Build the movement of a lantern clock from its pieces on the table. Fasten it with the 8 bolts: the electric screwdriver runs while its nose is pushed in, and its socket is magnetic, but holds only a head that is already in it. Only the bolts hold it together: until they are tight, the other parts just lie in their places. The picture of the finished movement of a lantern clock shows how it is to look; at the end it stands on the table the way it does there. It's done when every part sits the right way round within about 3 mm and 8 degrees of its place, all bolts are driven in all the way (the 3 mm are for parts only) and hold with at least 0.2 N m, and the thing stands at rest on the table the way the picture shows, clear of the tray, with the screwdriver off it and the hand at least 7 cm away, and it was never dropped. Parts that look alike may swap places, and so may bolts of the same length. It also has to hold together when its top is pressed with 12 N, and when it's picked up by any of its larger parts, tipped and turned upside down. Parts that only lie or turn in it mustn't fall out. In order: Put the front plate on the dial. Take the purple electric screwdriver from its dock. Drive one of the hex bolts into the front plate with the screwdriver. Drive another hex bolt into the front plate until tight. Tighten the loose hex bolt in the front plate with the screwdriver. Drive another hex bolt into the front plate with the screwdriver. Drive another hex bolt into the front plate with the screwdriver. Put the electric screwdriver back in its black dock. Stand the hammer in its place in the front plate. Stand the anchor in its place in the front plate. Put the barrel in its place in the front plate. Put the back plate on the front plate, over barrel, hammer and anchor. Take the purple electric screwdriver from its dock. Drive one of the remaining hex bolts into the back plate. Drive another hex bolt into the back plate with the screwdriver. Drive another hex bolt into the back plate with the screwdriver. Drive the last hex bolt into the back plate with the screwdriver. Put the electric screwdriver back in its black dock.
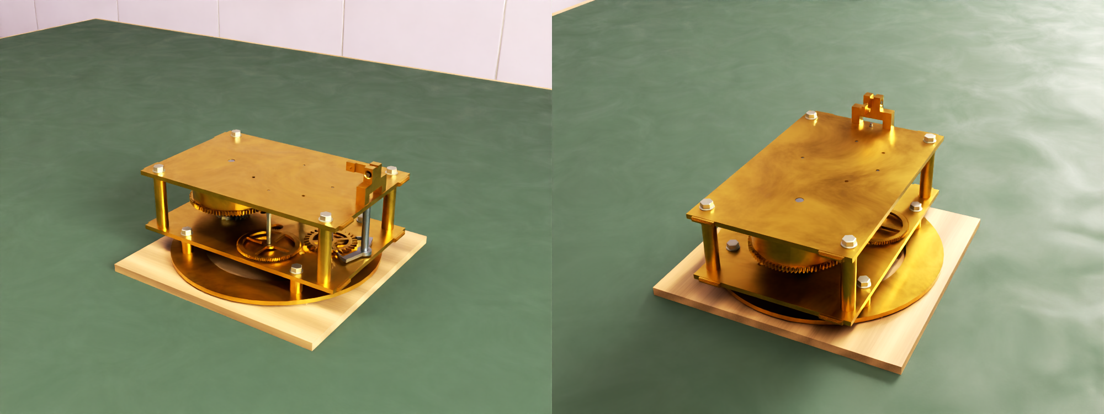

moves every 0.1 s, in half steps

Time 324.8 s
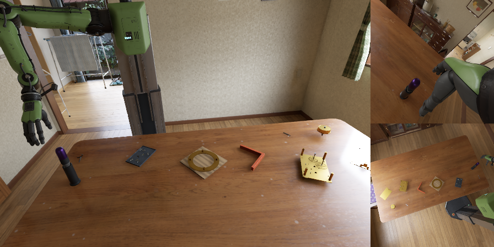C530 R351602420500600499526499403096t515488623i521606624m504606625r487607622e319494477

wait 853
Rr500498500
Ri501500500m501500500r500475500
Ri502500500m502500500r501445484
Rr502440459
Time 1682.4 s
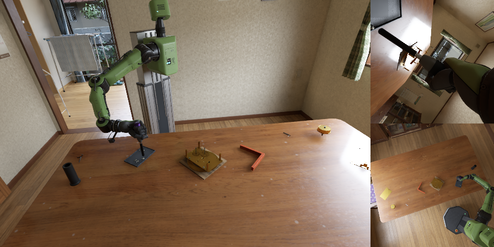C530 R446624438567505426574503567000t535565602i520538568m505536568r491533562e374586519

hold
hold
R500498500i502508487
hold
hold
Rm501507490r498510492
hold
hold
Ri501508487r499510492
hold
Rm500507490
hold
hold
Rm499507490
hold
hold
hold
hold
hold
hold
Rr500510492
hold
hold
Ri501508487
Rm500507491
hold
Rr499510492
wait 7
Rt498504498m501507490
hold
hold
Rt498504497m500507490
hold
hold
Rr498510492
hold
hold
hold
hold
Rm499507490
Rr499510491
Rt499503498
hold
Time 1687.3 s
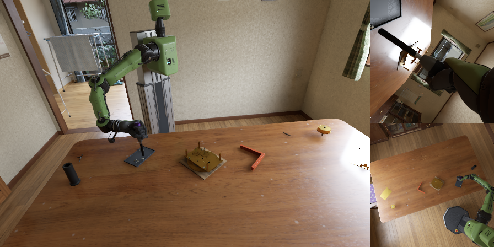C530 R446624438567504426574503567000t535565602i520538568m506536568r491533562e374586519

Rr500510492
Rm500507490
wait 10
Rr499510492
hold
Rt499503499m501507490
hold
hold
hold
Rm500507490
hold
Rt499504497
hold
hold
hold
Rm499507490
hold
hold
hold
hold
hold
Rr498510492
hold
Rm500507490
hold
hold
Rt498504498
Rr500510491
hold
hold
hold
Rr499510492
hold
hold
Rt499504497
hold
Rm501507490
hold
hold
hold
hold
Rm500507490
hold
hold
hold
Rm499507490
hold
hold
hold
hold
hold
hold
hold
hold
Rt499504498
Rm500507490
hold
hold
hold
hold
hold
hold
hold
hold
hold
R500500500
R497502497500504500500m501507491
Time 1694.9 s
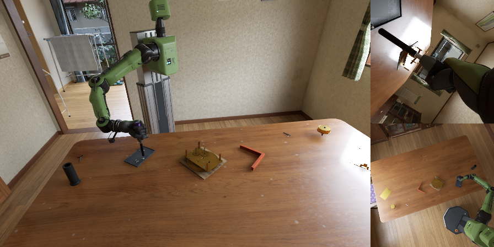C530 R446624438567504426574503567000t535565602i520538568m505536568r491533562e374586519

R493508487500508500500
R490512478502514500500t498504498
R488514478502514501500
R490516484502512501500
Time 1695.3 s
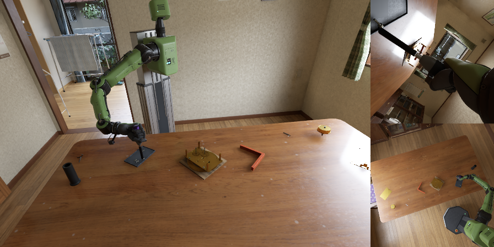C530 R443627434560505420580503560000t535565602i520538568m506536568r491533562e374589520

R494512491500508502500m500507490
R498508499
R501502504
R502500508502498500500m499507490
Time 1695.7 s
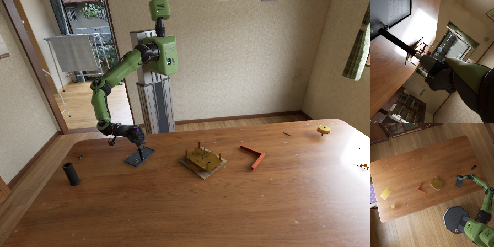C530 R443629434558505419581503558000t535565602i520538568m506536568r491533562e375591520

R502498508502496500500
R502500508t499504497
R501498506500498502500
R497498505500496502500
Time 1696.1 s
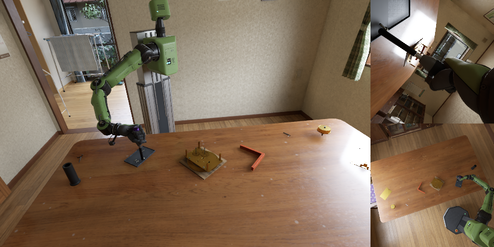C530 R443629435560505420580503560000t535565602i520538568m505536568r491533562e374590520

R495498505
R495500505500496500500
R498498507
R501498506
